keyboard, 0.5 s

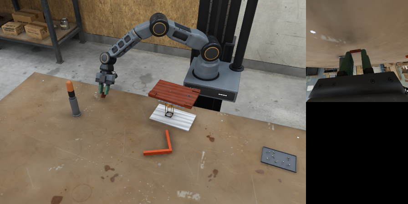R -279 924 1174, -16 83 -53, 97 2 -26, 23. Base. Camera 979, 0 65 76, 100 0 0

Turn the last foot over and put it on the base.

> d8 r8 s17 i18 q7 l2 x23
